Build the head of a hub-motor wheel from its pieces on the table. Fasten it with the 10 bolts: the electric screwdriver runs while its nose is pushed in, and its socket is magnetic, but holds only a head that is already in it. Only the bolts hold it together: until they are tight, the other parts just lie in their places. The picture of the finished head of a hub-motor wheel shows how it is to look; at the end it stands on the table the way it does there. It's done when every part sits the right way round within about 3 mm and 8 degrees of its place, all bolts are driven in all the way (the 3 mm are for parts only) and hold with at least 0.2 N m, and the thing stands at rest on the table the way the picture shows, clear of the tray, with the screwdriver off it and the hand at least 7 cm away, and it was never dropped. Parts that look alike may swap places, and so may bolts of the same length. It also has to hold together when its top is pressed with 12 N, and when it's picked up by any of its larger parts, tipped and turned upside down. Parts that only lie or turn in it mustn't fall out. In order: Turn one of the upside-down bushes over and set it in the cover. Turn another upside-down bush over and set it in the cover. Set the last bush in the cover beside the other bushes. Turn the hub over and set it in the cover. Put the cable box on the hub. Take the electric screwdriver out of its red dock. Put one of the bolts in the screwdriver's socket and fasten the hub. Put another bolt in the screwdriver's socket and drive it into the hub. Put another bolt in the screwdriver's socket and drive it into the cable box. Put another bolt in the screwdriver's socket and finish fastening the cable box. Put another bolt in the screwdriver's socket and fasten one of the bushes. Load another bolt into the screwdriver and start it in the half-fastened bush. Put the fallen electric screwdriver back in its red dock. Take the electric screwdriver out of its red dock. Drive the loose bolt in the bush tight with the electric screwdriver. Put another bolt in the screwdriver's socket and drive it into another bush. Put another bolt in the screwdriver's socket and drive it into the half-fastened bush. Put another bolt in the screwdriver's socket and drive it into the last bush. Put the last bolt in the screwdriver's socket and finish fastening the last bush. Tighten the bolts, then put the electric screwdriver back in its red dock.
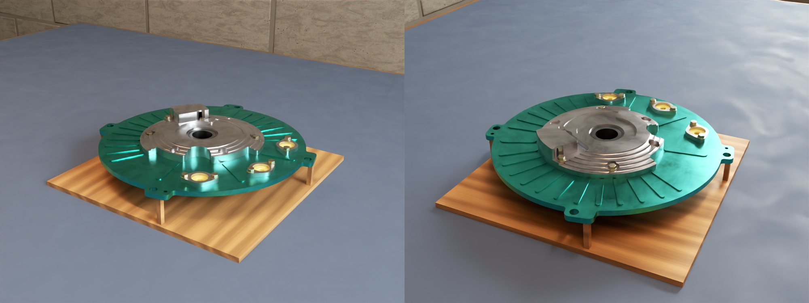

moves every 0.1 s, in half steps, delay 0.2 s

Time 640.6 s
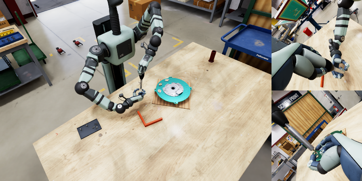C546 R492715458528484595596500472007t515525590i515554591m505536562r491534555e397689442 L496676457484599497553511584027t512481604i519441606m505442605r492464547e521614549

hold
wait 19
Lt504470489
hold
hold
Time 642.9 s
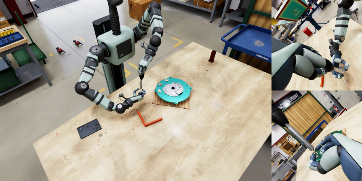C546 R492715458528484595596500472007t515525590i515554591m505536562r491534555e397689442 L496676457484599497553511584027t512481604i519441606m505442605r492464547e521614549

Lt503470489
hold
hold
hold
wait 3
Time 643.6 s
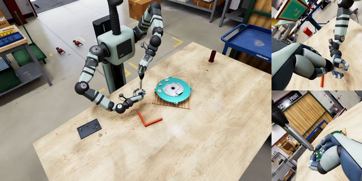C546 R492715458528484595596500472007t515525590i515554591m505536562r491534555e397689442 L496676457484599497553511584027t512481604i519441606m505442605r492464547e521614549

hold
hold
hold
hold
Lt502470489
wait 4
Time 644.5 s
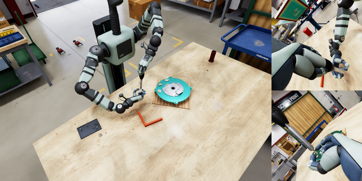C546 R492715458528484595596500472007t515525590i515554591m505536562r491534555e397689442 L496676457484599497553511584027t512481604i519441606m505442605r492464547e521614549

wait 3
R499500502 L501496504
R497500497 L501494504
R493500489499500502500 L503492505
R485500480498500506500 L506488508
R479500474495498509500t500502500i500498500 L509484511500498500500
R471500472493498515500t500502499 L511482516501498498500
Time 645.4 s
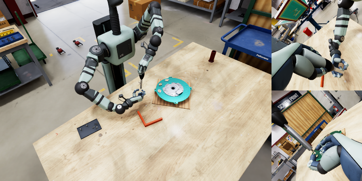C546 R491715456528484595596501472007t515525590i515554591m505536562r491534555e397689442 L496675457484599497553511584027t512481604i519441606m505442605r492464547e521614549

R465498472491498522500t500506498i501495498m500500498r500500499 L518484523501498498500
R460498474489498528500t501509496i502491496m500500497r500500497 L523488526501496498500
R459498478488500530500t501510495i502491495 L528494530501496498500
R458498480486500531500t501507497i501494497m500500497r500500498 L529496533501496498500
